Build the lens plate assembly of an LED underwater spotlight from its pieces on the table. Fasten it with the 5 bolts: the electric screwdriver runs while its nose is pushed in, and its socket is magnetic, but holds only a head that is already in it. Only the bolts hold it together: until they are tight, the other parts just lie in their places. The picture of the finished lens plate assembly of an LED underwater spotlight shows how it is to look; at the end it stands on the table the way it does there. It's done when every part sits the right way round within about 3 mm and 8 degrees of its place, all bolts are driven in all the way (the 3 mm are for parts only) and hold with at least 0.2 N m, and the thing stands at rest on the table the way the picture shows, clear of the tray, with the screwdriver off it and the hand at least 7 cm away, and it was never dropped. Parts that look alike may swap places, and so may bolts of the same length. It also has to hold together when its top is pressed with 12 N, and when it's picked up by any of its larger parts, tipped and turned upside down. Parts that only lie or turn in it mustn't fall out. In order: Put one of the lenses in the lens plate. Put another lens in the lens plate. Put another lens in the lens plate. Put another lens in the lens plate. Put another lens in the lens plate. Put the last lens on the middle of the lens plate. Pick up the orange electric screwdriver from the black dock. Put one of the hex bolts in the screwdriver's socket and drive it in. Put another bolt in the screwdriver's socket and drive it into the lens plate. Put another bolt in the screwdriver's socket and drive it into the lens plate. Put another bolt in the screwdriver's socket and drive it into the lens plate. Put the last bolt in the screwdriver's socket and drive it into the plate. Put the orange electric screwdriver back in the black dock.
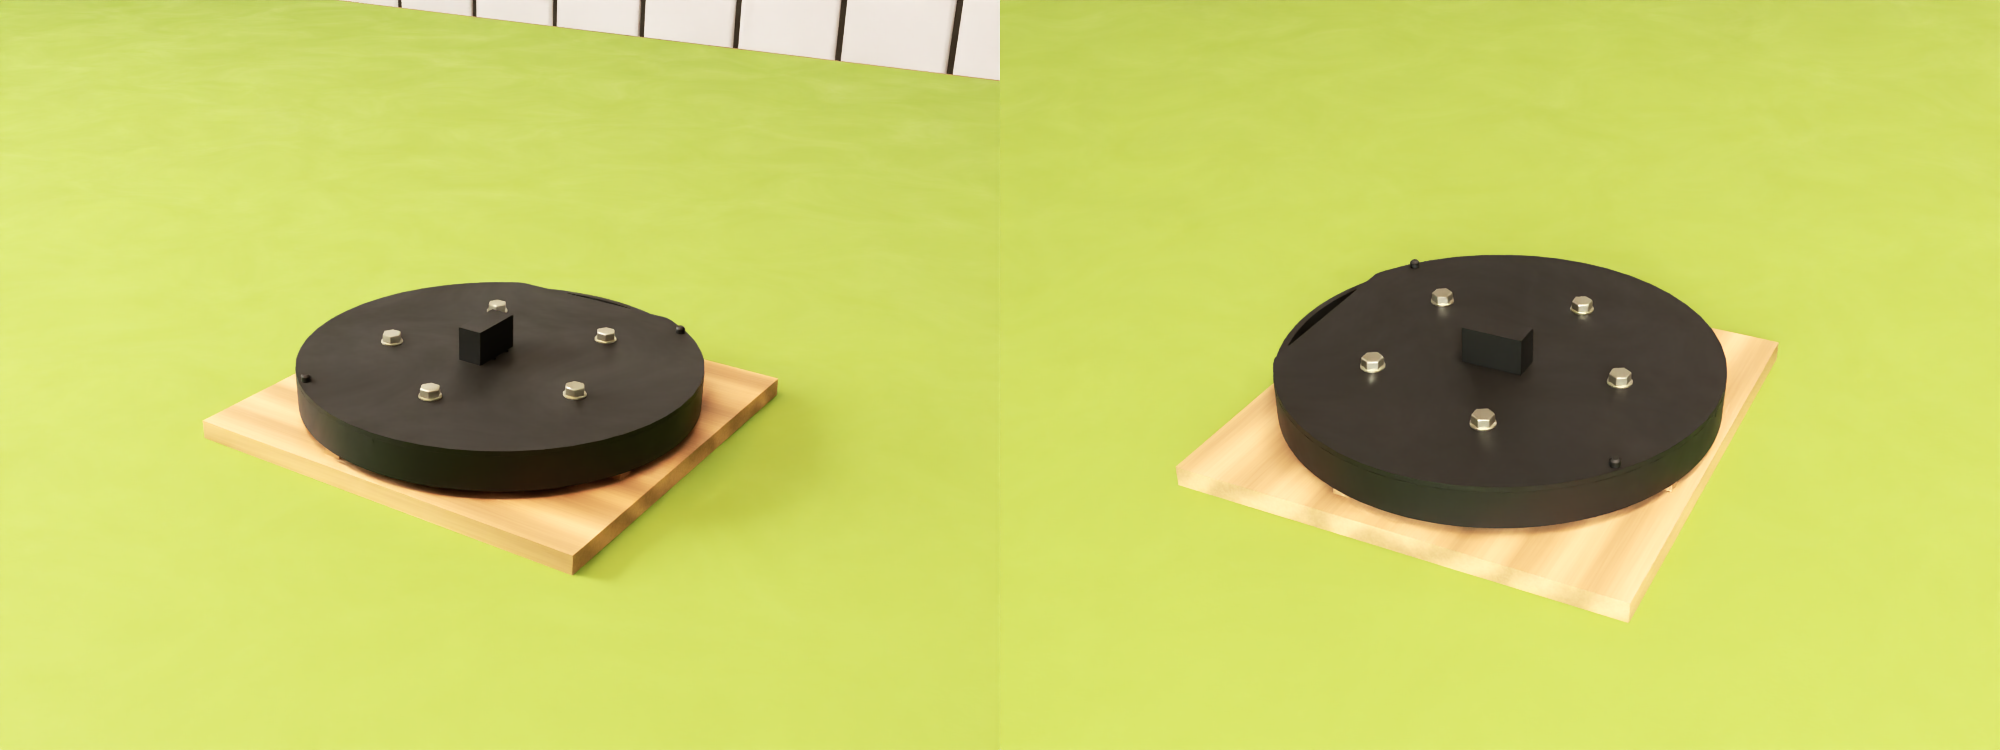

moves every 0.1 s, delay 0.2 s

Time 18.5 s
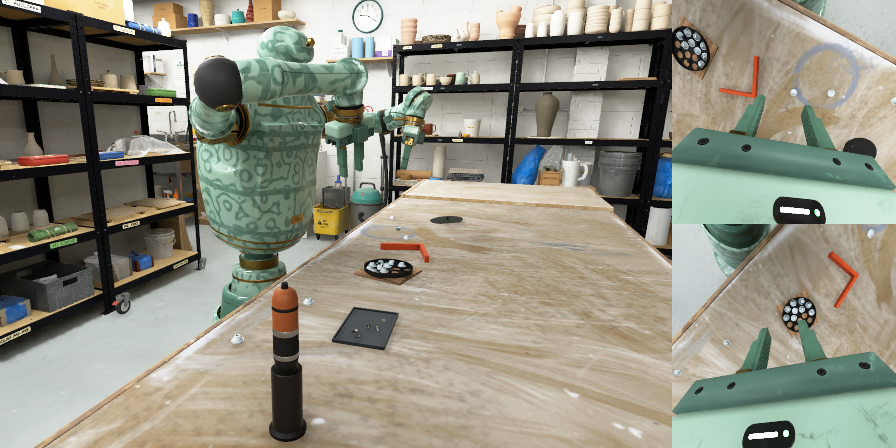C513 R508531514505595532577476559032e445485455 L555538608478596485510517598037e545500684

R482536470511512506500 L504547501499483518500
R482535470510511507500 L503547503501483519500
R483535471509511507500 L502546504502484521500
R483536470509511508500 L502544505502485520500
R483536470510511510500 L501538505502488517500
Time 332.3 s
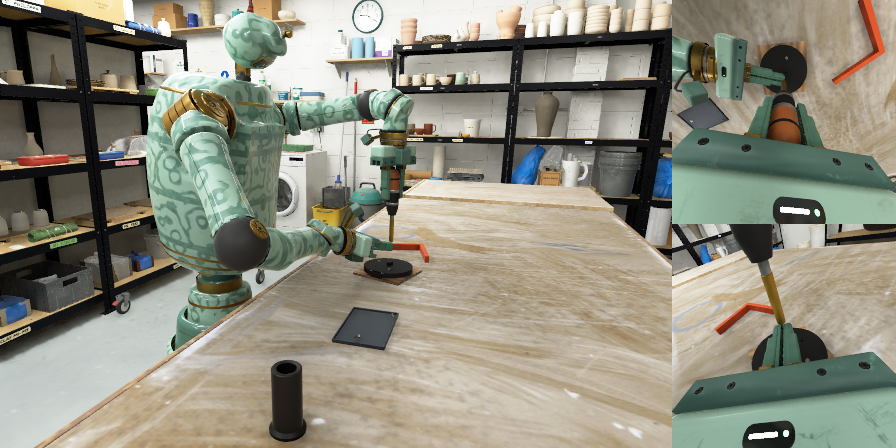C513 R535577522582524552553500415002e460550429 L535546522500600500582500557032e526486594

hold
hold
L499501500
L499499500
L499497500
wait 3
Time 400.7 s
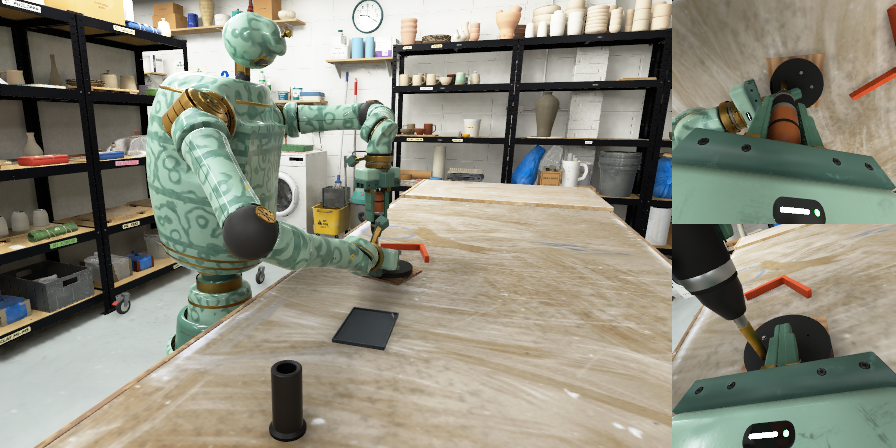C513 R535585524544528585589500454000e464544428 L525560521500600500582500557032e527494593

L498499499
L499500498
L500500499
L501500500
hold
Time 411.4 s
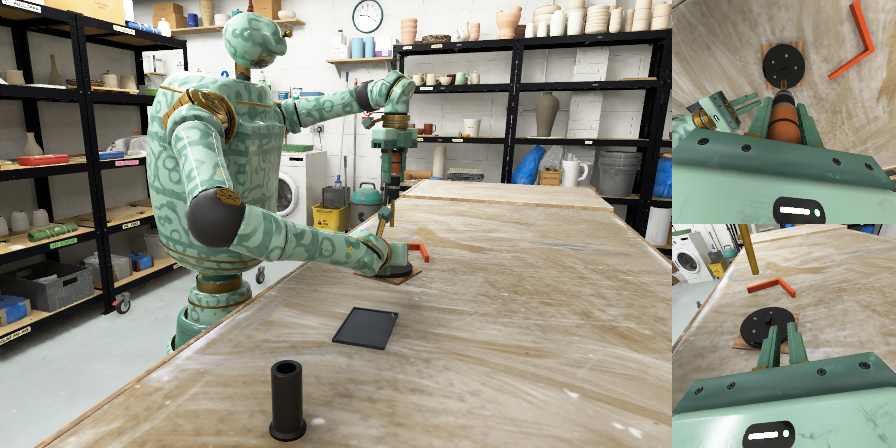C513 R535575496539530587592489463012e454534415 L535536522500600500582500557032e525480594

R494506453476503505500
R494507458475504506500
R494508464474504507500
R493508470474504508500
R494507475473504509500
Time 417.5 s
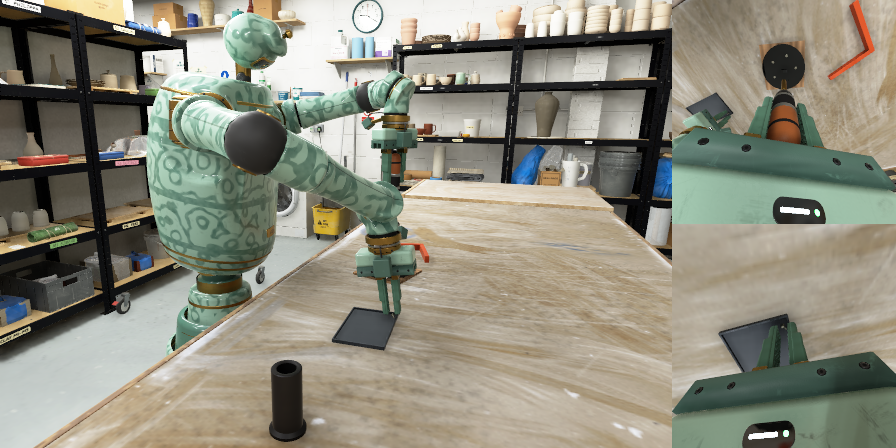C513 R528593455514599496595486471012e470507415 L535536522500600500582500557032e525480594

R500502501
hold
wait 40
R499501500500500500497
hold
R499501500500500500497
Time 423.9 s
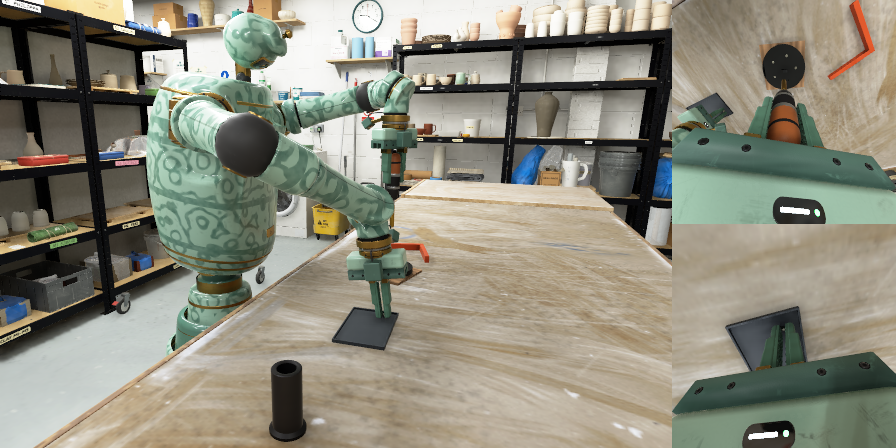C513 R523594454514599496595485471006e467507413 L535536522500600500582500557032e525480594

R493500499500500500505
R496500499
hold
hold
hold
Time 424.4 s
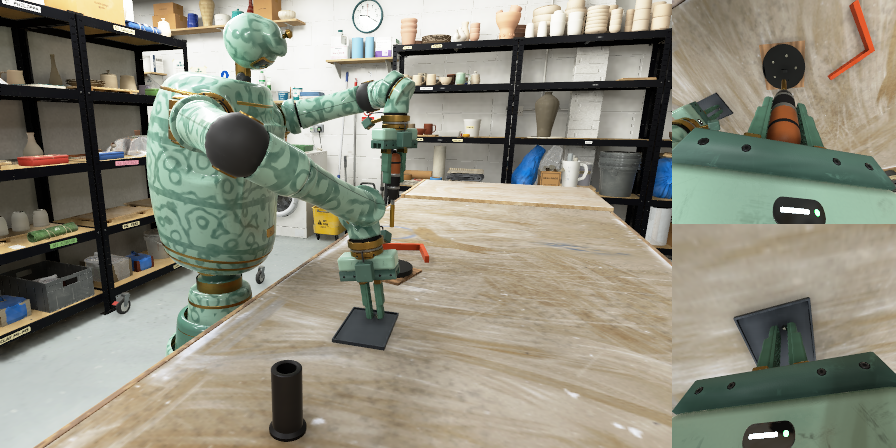C513 R520594453514599496595485471011e464507411 L535536522500600500582500557032e525480594

R499498501
R500497501
R500493500500496502500
R500490498500492504500
R501490497501485506500
R501492495501479509500
R501494495501479509500
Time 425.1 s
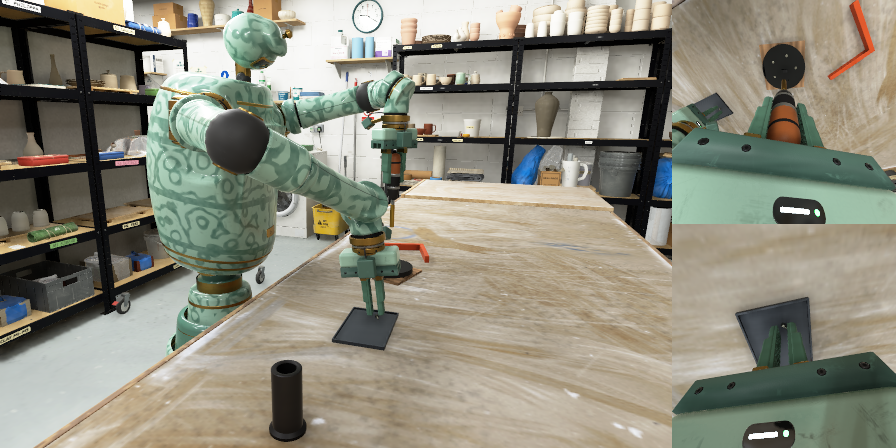C513 R520592453512599497596488477011e464506411 L535536522500600500582500557032e525480594

R501495497501483507500
R500497498500490504500
hold
R499499500500499501500
hold
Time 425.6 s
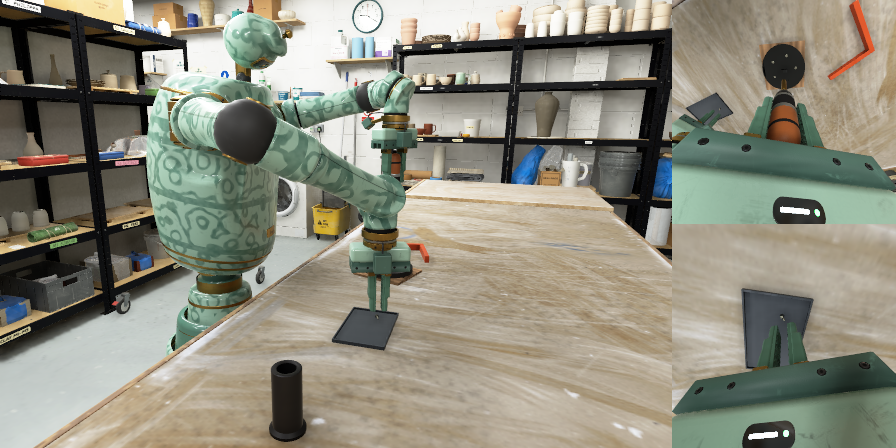C513 R521589451499600500600500507011e467503412 L535536522500600500582500557032e525480594

hold
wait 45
R500502500500498500500
R500506500500495500500
R501510501500491500500
R501512501500489499500
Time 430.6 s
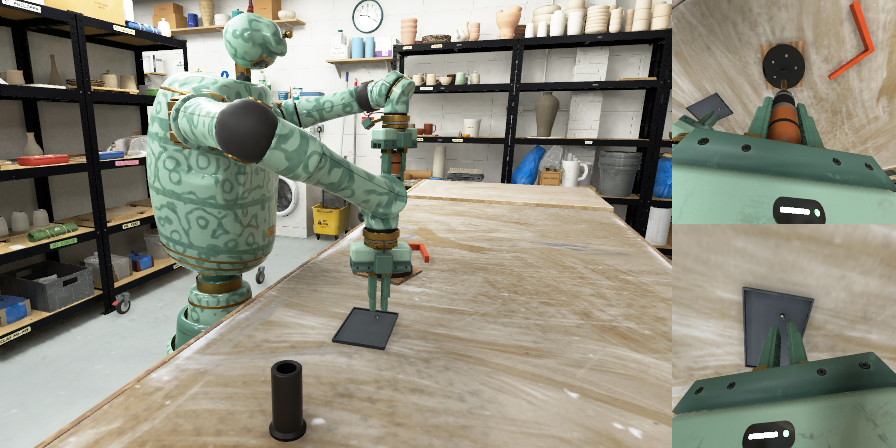C513 R521589451499600501600501509011e468503413 L535536522500600500582500557032e525480594

R501510501500492499500
R500507500
R500504500500499500500
R499503501
hold
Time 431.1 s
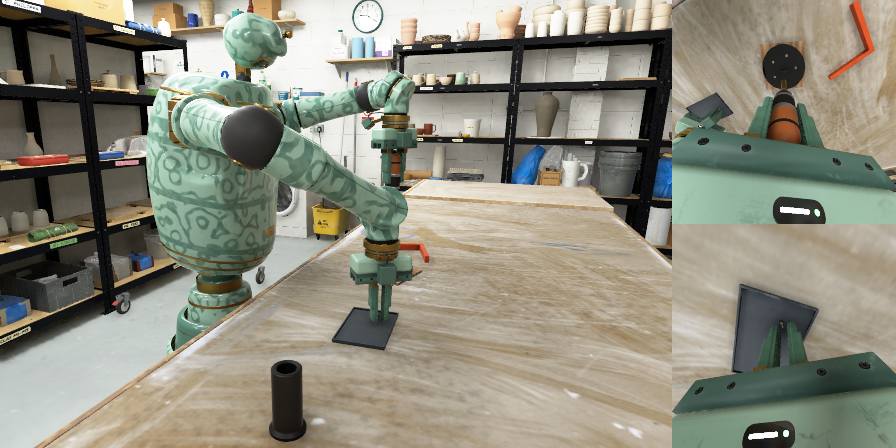C513 R521594451499600500597501522011e469505414 L535536522500600500582500557032e525480594

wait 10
R499501501
R499500501
hold
hold
R499500501500500500489
hold
hold
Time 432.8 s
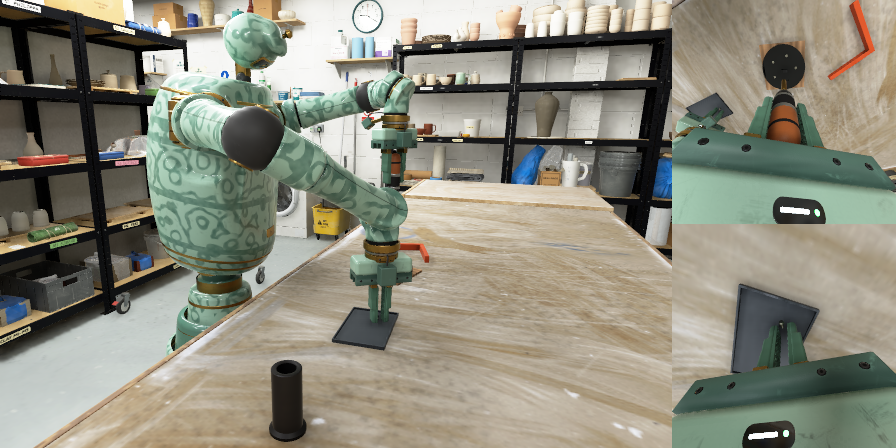C513 R521595451499600500597501523011e469505414 L535536522500600500582500557032e525480594

hold
hold
hold
hold
hold
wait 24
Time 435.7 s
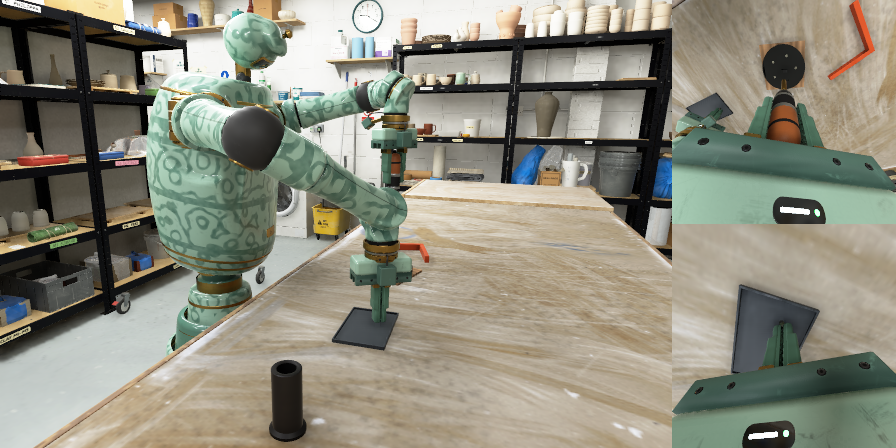C513 R521595451499600500597501523002e469505414 L535536522500600500582500557032e525480594

R499499500
R499497500
R500493503502499500500
R499489509507498498500
R497486516514497496500
R494484524522496495500
R492482533529496493500
R491480540534497491500
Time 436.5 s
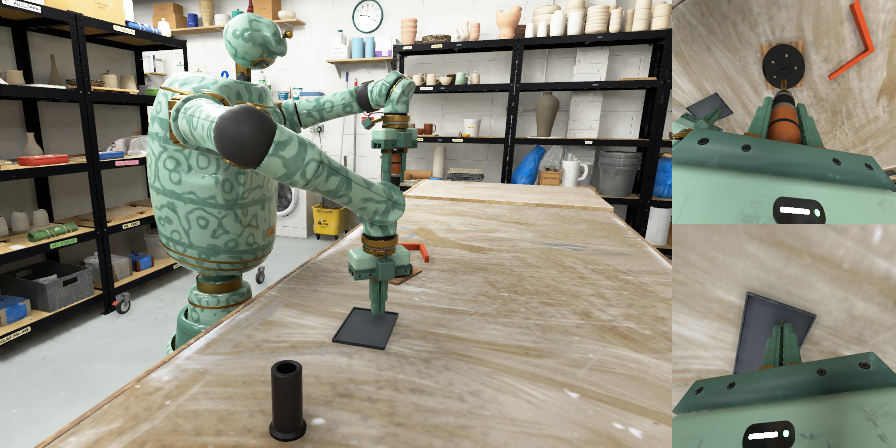C513 R521591455501599510597496525002e466505412 L535536522500600500582500557032e525480594

R490478543536500491500
R491475545536505491500
R493474546535509491500
R496474547533513492500
R500476547532516494500
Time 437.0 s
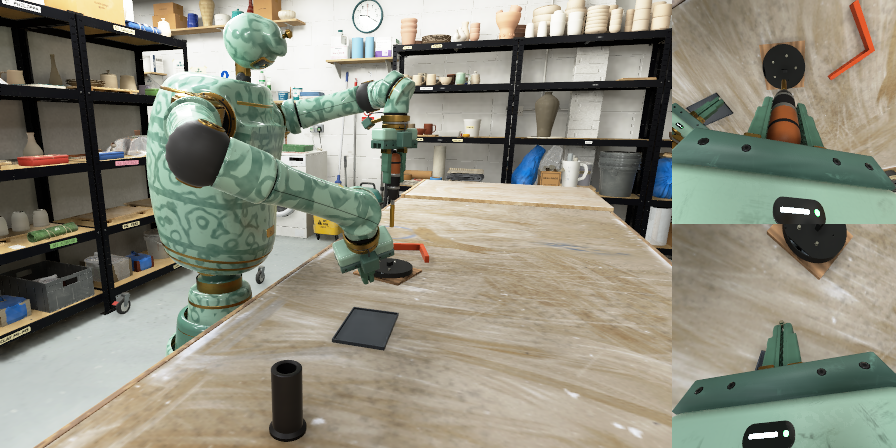C513 R517580475515576563594469516002e450511406 L535536522500600500582500557032e525480594

R505480548530520496500
R510486547528524499500
R516493546525527502500
R521501542522529506500
R524508538519530509500e500563540
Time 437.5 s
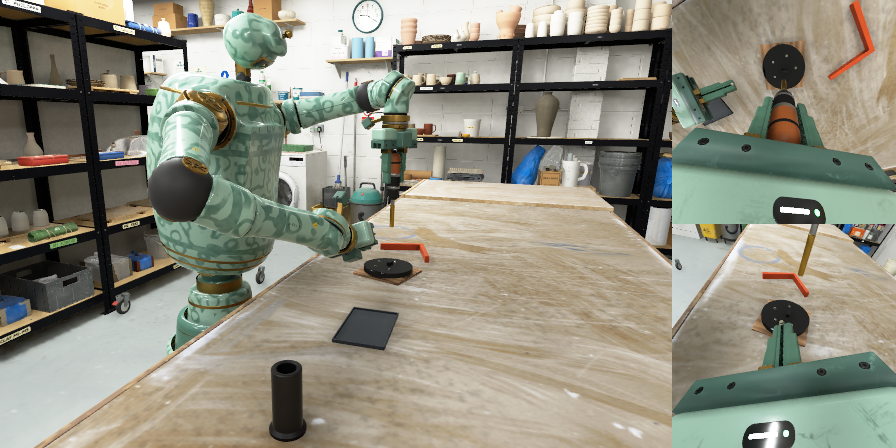C513 R518569500545532583587464467002e444526408 L535536522500600500582500557032e525480594

R524513533516529511500
R523516528512524512500
R519513521508518510500
R513509514504511507500
R507505508502505504500
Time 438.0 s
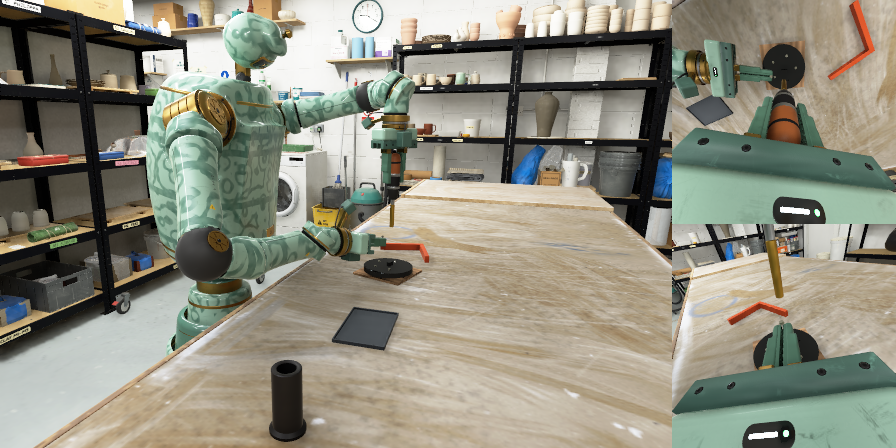C513 R531573519578518560562494422002e445555428 L535536522500600500582500557032e525480594

R503502504
hold
hold
hold
hold
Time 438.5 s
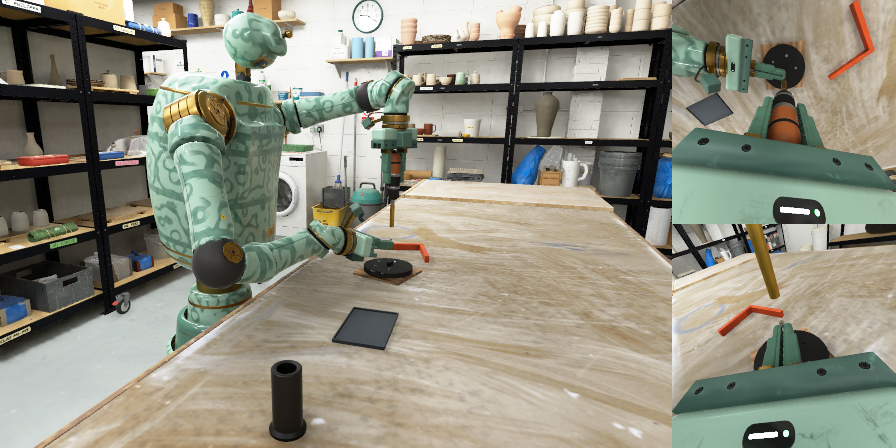C513 R535576523582521553554501416002e448560435 L535536522500600500582500557032e525480594

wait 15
L499502500
L499507500
L499512501
L498514501
L499511501
L499506500
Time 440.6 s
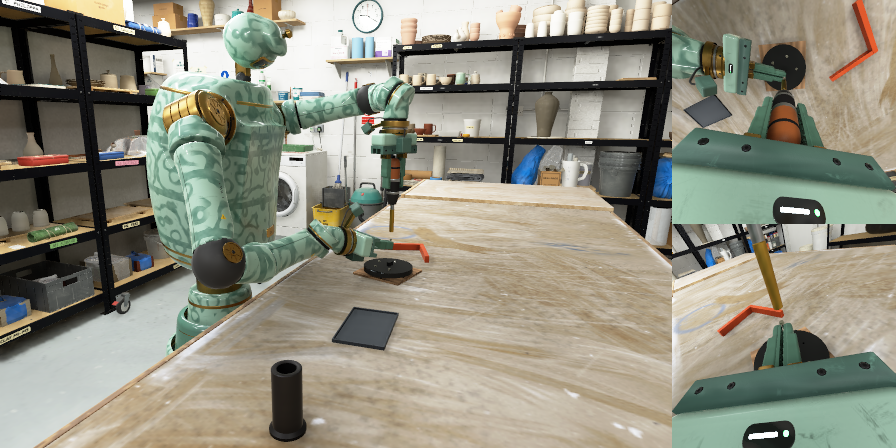C513 R535576523582521553554501416002e448560435 L535540522500600500582500557032e525482594

hold
hold
hold
L500499500
hold
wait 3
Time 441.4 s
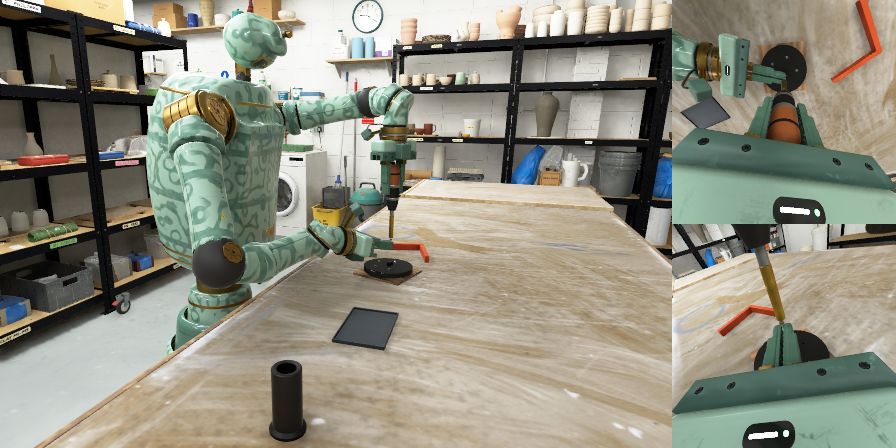C513 R535576523582521553554501416002e448560435 L535543522500600500582500557032e526484595

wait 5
L499499501
L499500501
L499502501
L499504501
L500505500
L500504500
L499505500
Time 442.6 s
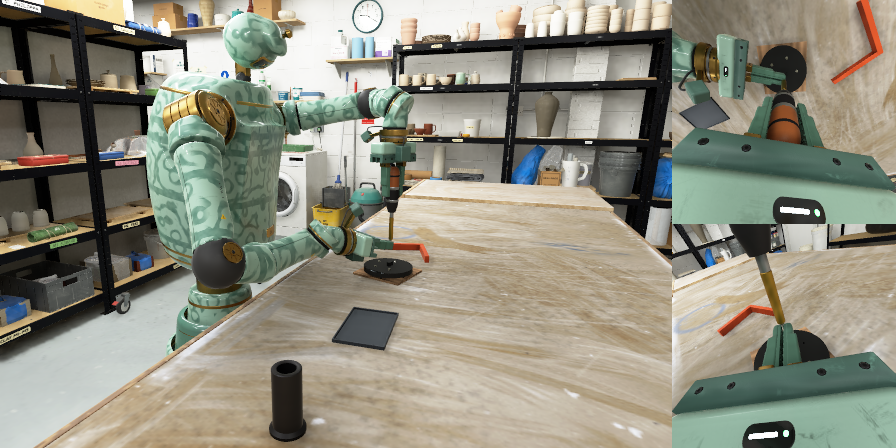C513 R535577523582522553554501416002e448560435 L535544523500600500582500557032e526485595

L499506500
L499505500
hold
L499503500
hold
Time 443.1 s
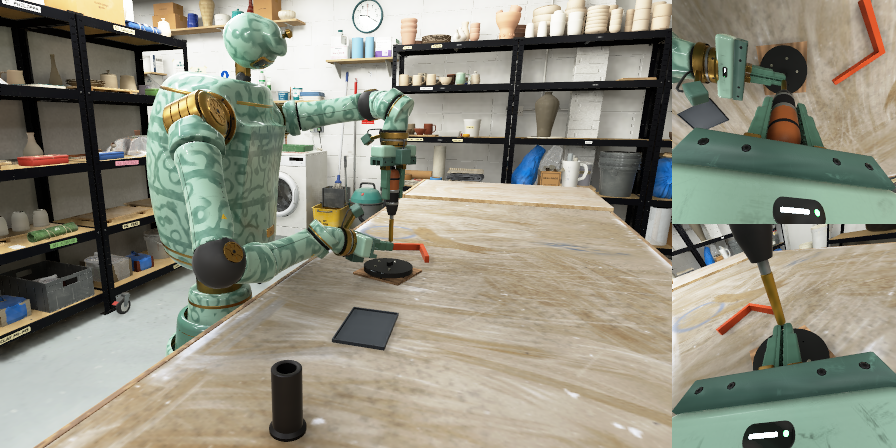C513 R535577523582522553554501416002e448560435 L535546523500600500582500557032e526486595

L499502500
L499501500
L499500500
L499498500
L499497500
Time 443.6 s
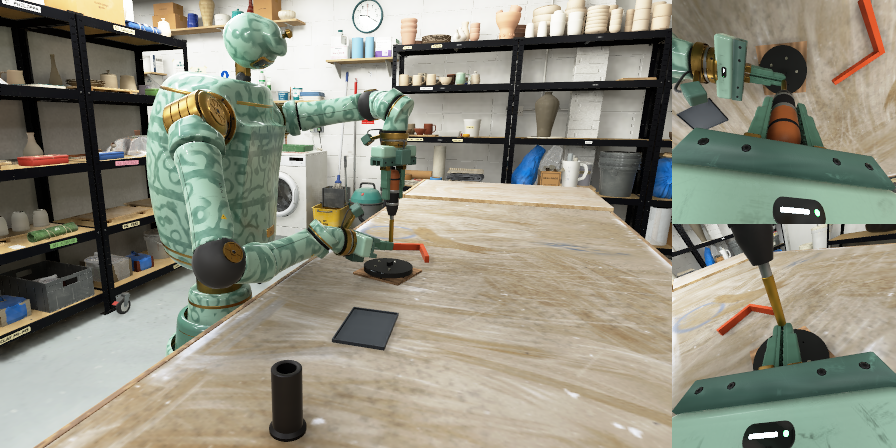C513 R535577523582522553554501416002e448560435 L535546523500600500582500557032e526486595

L499498500
hold
hold
hold
hold
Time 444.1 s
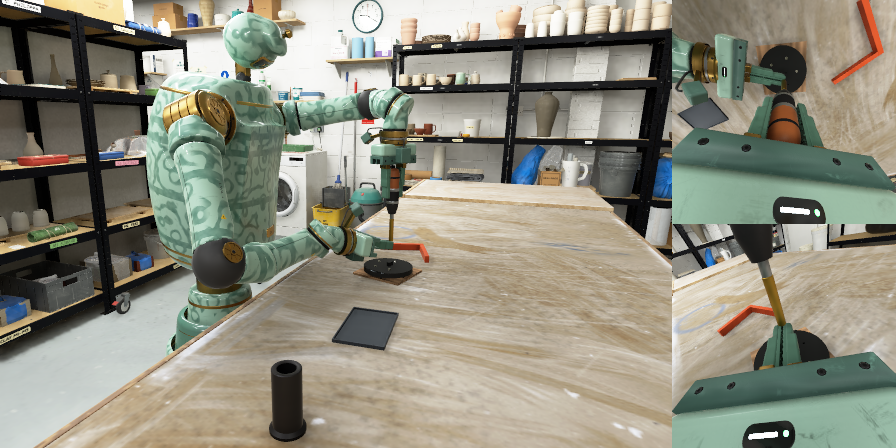C513 R535576523582521553554501416001e448560435 L535545523500600500582500557032e526486595

hold
hold
hold
hold
hold
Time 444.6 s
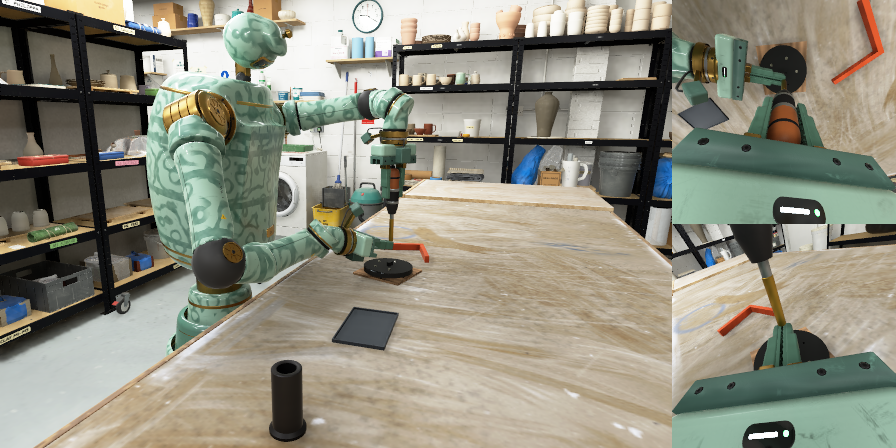C513 R535576523582521553554501416001e448560435 L535545523500600500582500557032e526486595

hold
hold
hold
hold
hold
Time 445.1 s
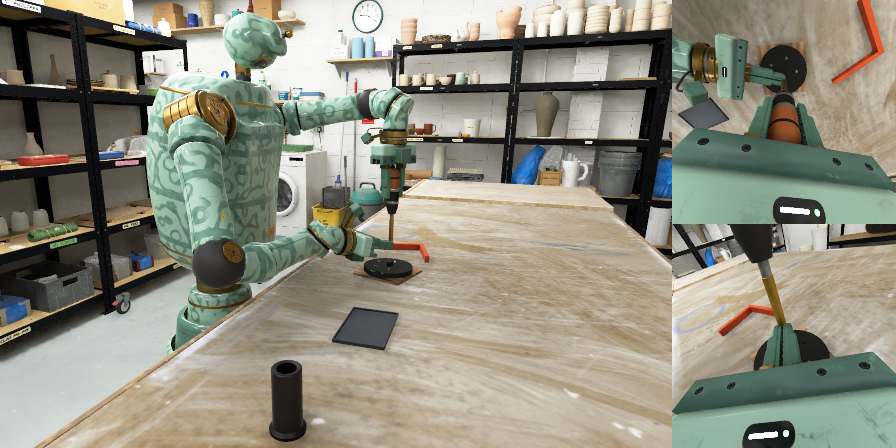C513 R535576523582521553554501416001e448560435 L535545523500600500582500557032e526486595

R499498500500500499514
R500499500500500500507
hold
hold
R499500500
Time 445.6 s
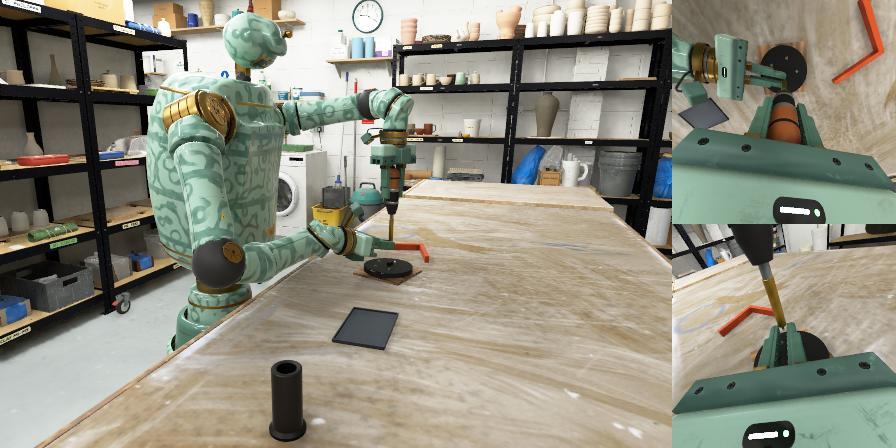C513 R535576523582521553554501416010e448560435 L535545523500600500582500557032e526486595

R499503500 L499498500
R500508500 L499497500
R500512501499500501500 L501496500
R501515501497500503493 L504496499
R501514501497500504500 L508497497
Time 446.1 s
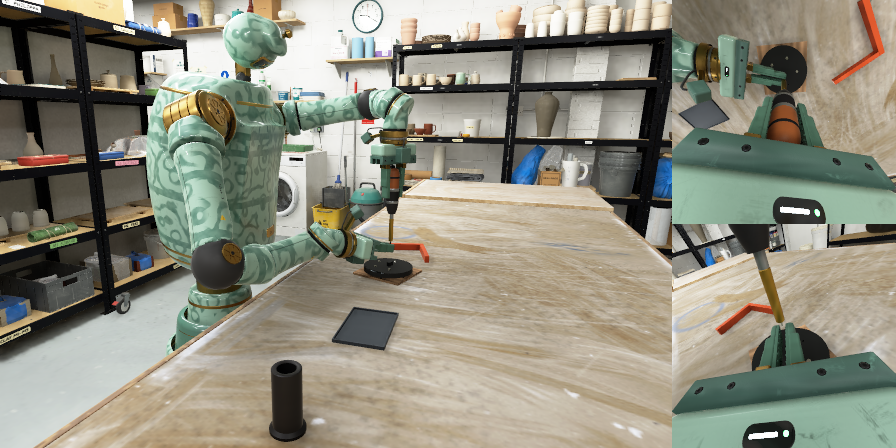C513 R535579523582522553554501416007e448560435 L535545523500600500582500557032e526486595

R501511501497500504500 L513499496
R501508501498500503500 L514502495
R500506501 L513506495
R499504500 L509510497
R499502500 L504513499
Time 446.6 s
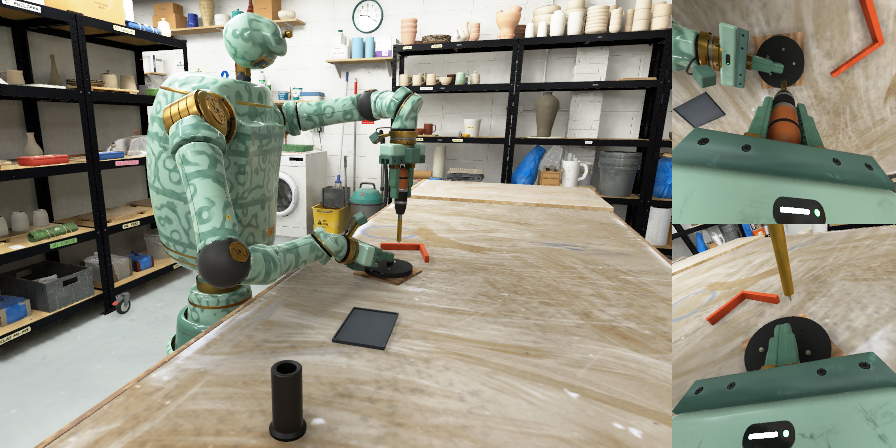C513 R536585523580529552554500416000e450560436 L540545521500600500582500557032e526487592

L501512500
L500509500
L499504500
hold
R499503500499500501500
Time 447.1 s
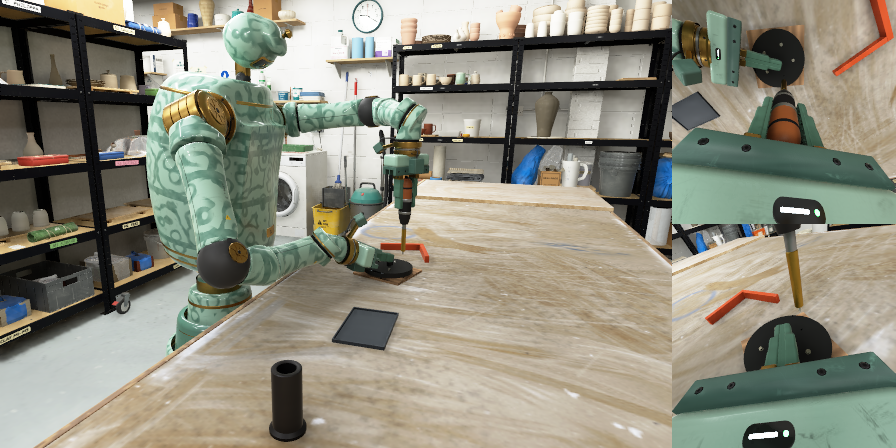C513 R536585524580528552554500416000e450560436 L542551520500600500582500557032e527491591

hold
hold
hold
hold
hold
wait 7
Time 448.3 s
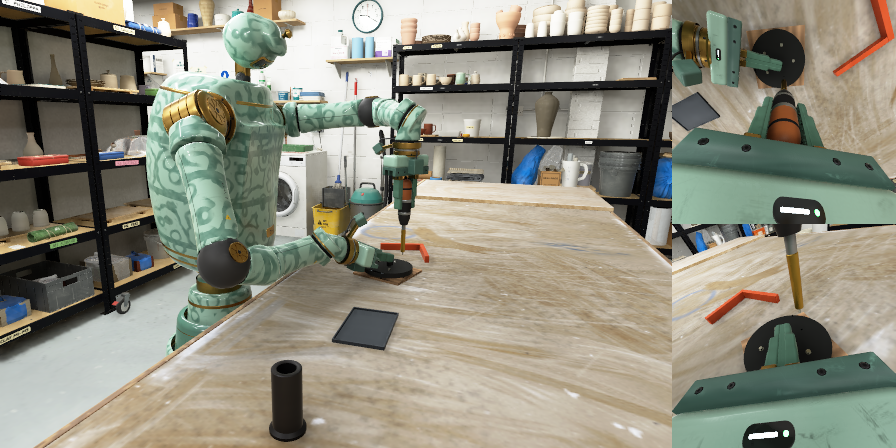C513 R536585524580528552554500416000e450560436 L542551520500600500582500557032e527491591

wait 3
L500500500
L500503500
L500508500
L499512501e501512501
L499514501
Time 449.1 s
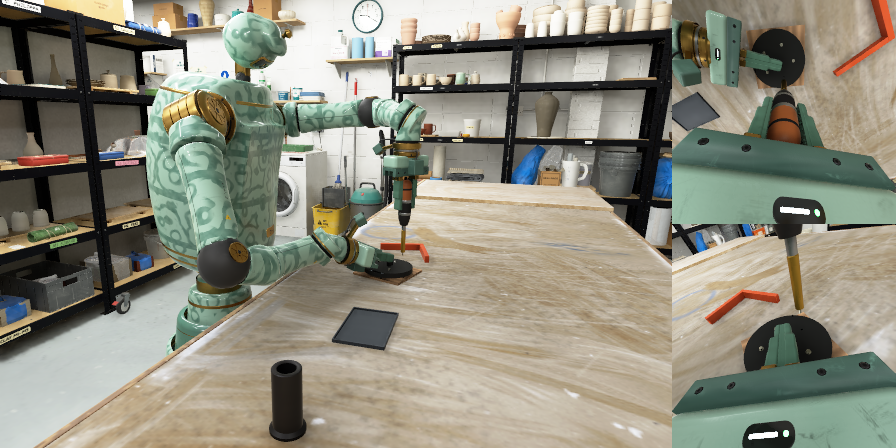C513 R536585524580528552554500416000e450560436 L542552520500600500582500557032e527492591

L500511500
L500508500
L500505500
L500502500
L500500501
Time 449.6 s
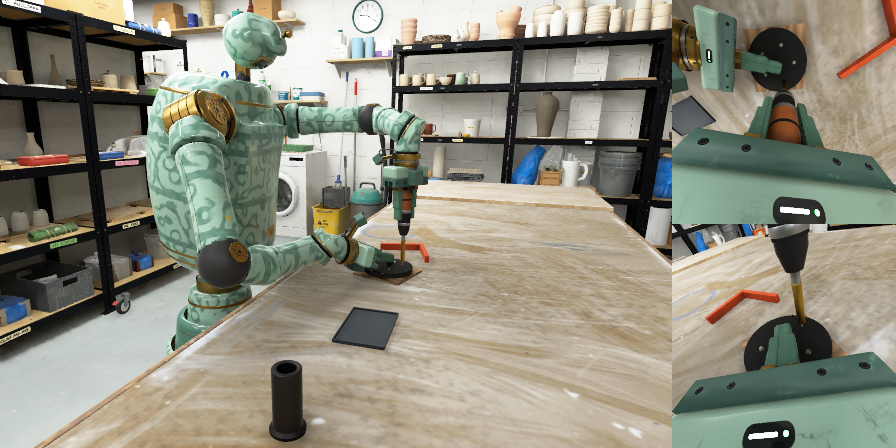C513 R536585524580528552554500416000e450560436 L542559520500600500582500557032e527497591

L499500501
hold
L498499500
L499499499
hold
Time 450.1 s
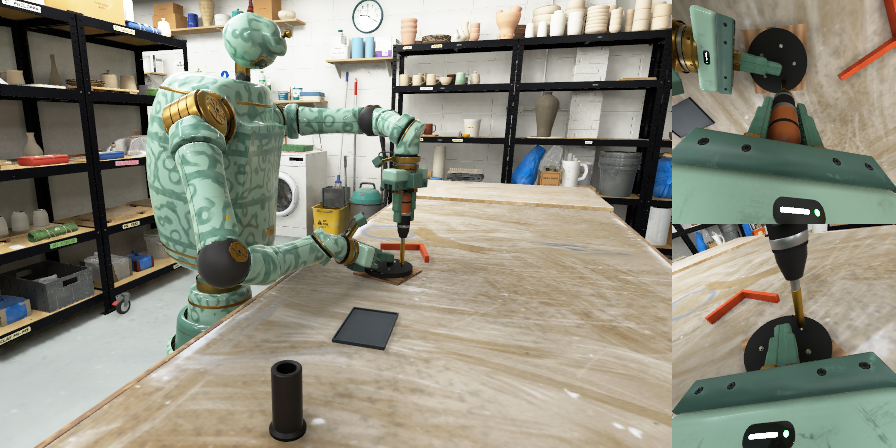C513 R536585524580528552554500416000e450560436 L542560520500600500582500557032e527498591

L501500499
hold
L501499501
hold
L499499501
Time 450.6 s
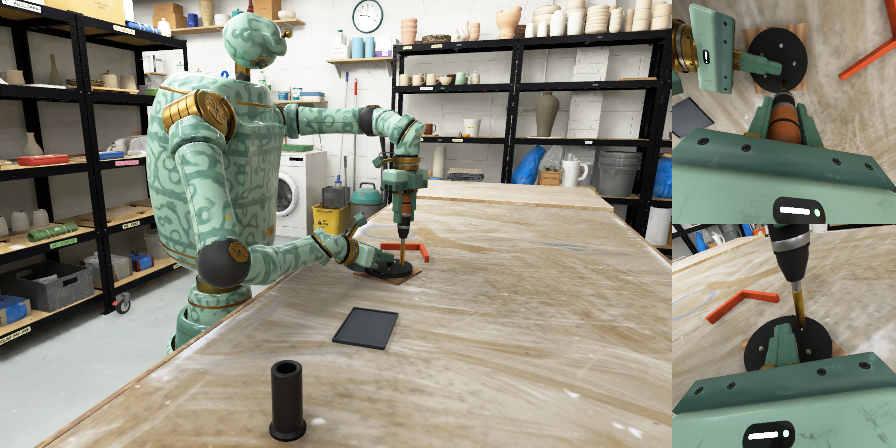C513 R536585524580528552554500416000e450560436 L542560520500600500582500557032e527498590

hold
hold
L499499500
L500499500
hold
L500499500
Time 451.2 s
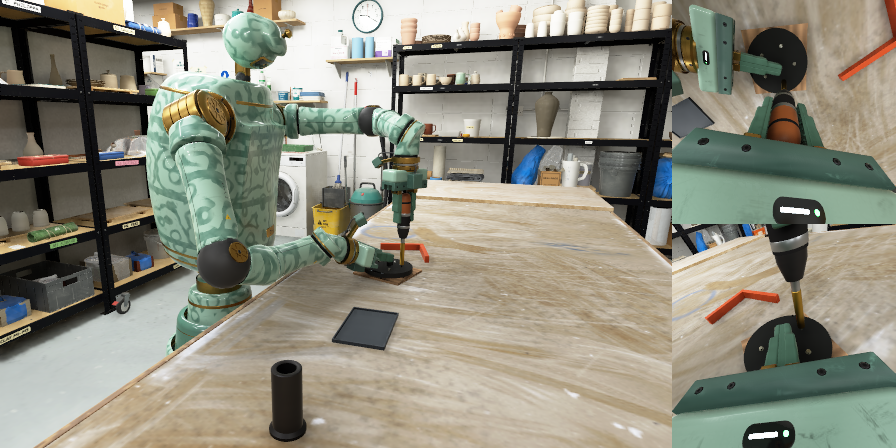C513 R536585524580528552554500416000e450560436 L542560520500600500582500557032e527498591

hold
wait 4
L500500500
L500501500
L500502500
L500503500
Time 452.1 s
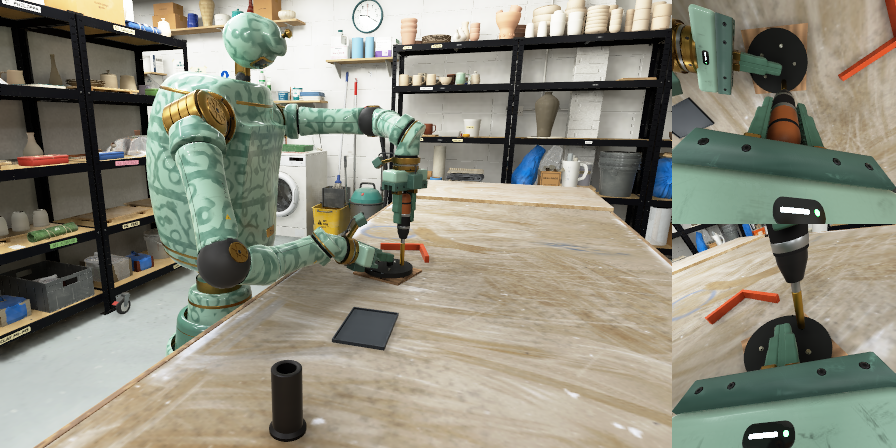C513 R536585524580528552554500416000e450560436 L542561520500600500582500557032e527498591

L500505500
L500505500
L500505500
hold
hold
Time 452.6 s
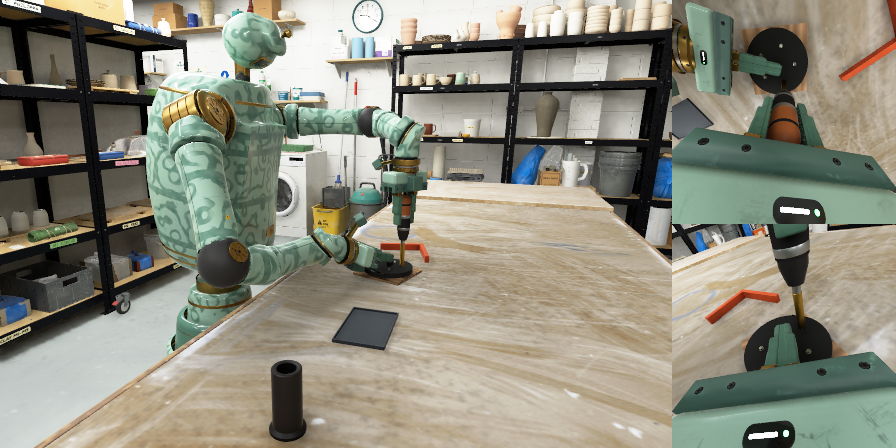C513 R536585524580528552554500416000e450560436 L542561520500600500582500557032e527499591

L500504500
hold
hold
L500505500
hold
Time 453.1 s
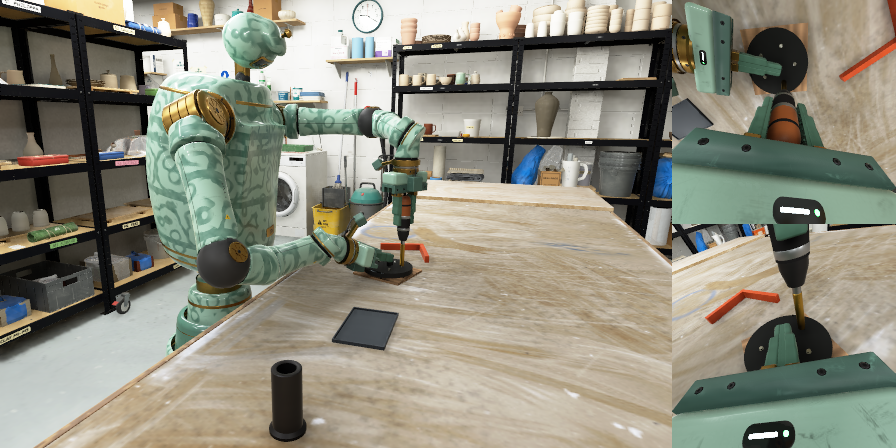C513 R536585524580528552554500416000e450560436 L542562520500600500582500557032e527499591

hold
hold
hold
L500505500
hold
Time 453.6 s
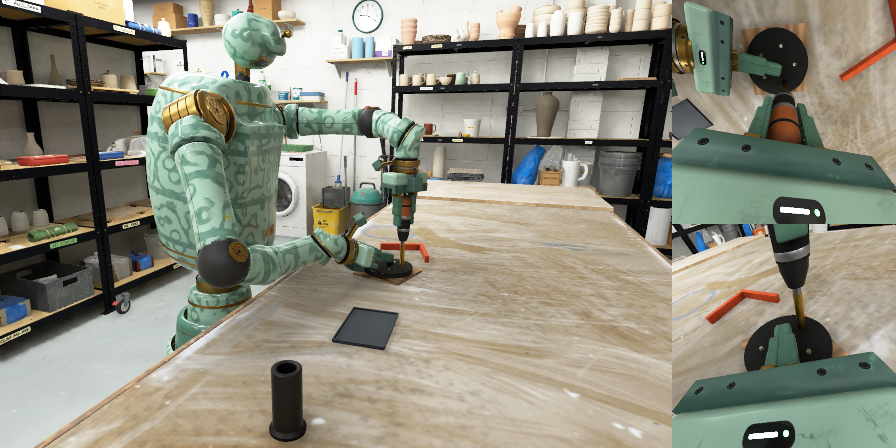C513 R536585524580528552554500416000e450560436 L542562520500600500582500557032e527499591

hold
hold
hold
hold
hold
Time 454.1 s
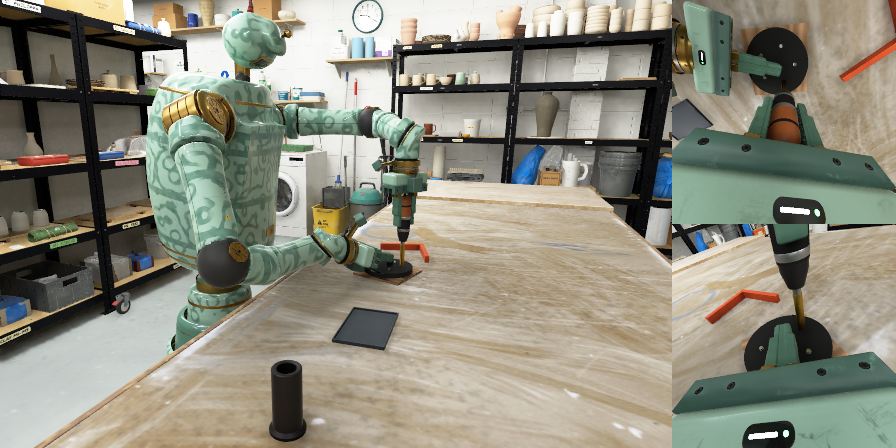C513 R536585524580528552554500416000e450560436 L542562520500600500582500557032e527499591

hold
hold
hold
hold
hold
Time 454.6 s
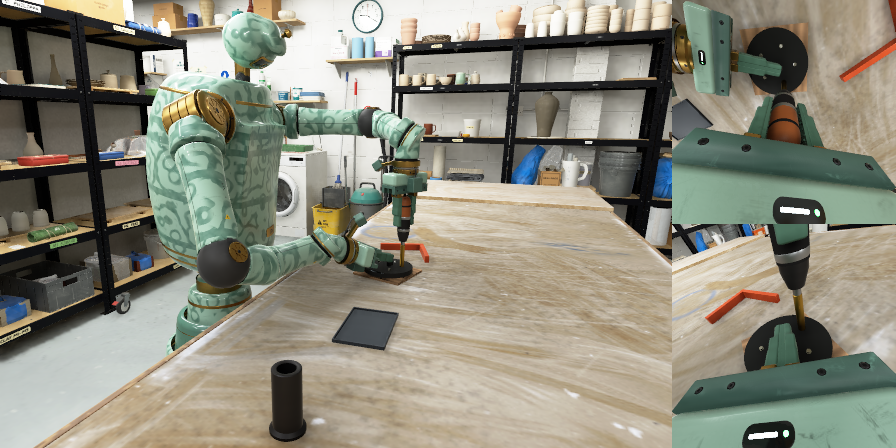C513 R536585524580528552554500416000e450560436 L542562520500600500582500557032e527499591

hold
hold
hold
hold
hold
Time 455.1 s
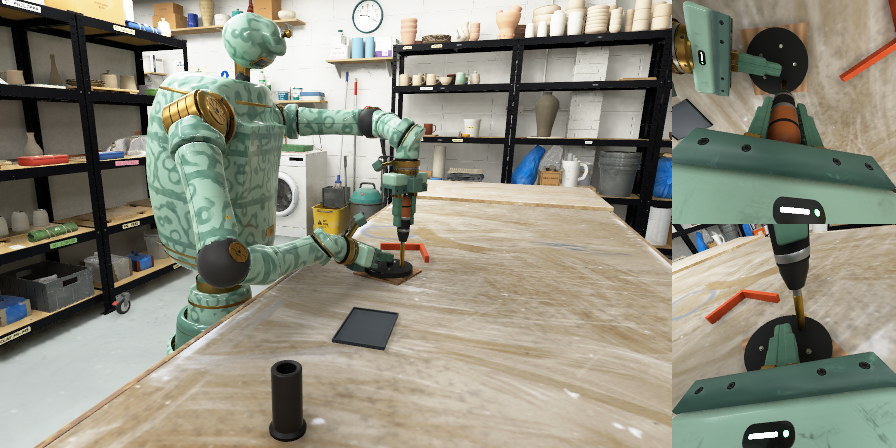C513 R536585524580528552554500416000e450560436 L542562520500600500582500557032e527499591

hold
hold
hold
hold
hold
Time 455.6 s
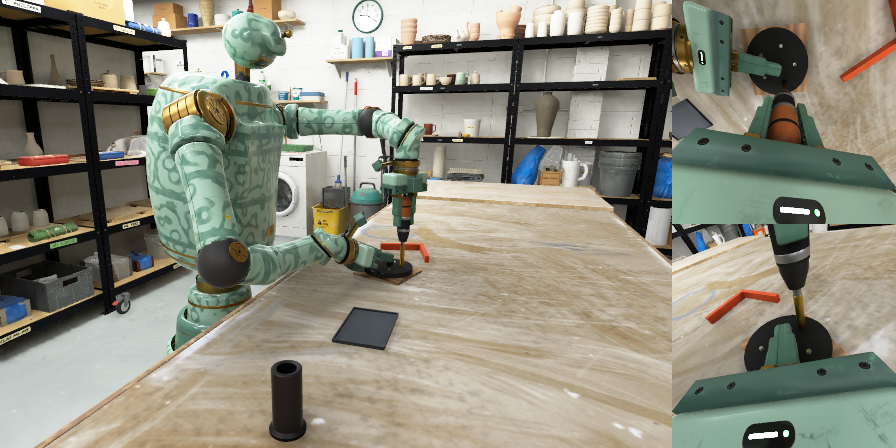C513 R536585524580528552554500416000e450560436 L542562520500600500582500557032e527499591

hold
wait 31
L500503500
L500502500
L500499500
L500497500
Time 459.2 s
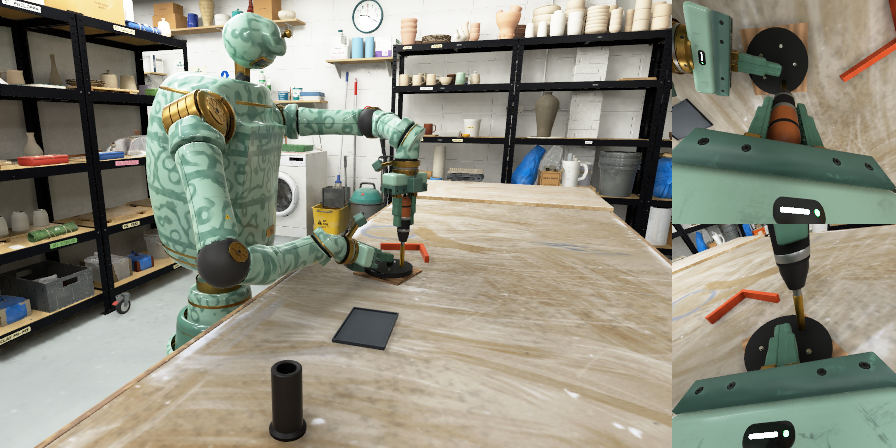C513 R536585524580528552554500416000e450560436 L542562520500600500582500557032e527499591

R500502499 L500493500
L500487500
R499500500 L499479500
R498498499 L499476501
R496492497 L500470501
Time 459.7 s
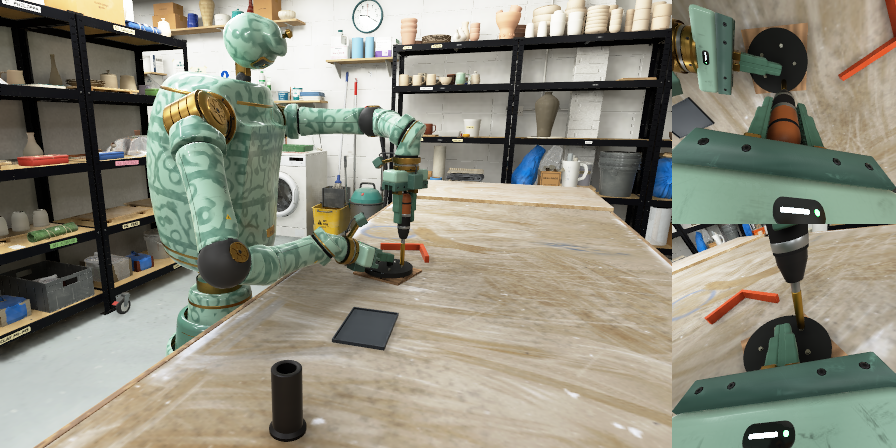C513 R536585524580529552554500416000e450560436 L542559520500600500582500557032e527497591

R495486494 L500464500
R496481488500501501500 L500464499
R498477481500502502540 L500468499
R501474473500502502500 L500475500
R504472466499501502500 L499483500
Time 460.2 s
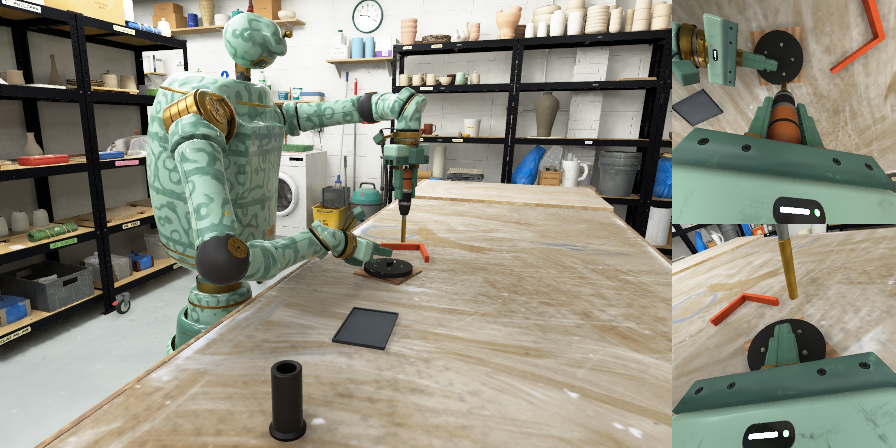C513 R534580521580530551554500416000e450557432 L542544520500600500582500557032e526487591

R507473461499501502500 L499491500
R507474459500501502500
R506475459
R505474460501499499500
R504476464501499497500
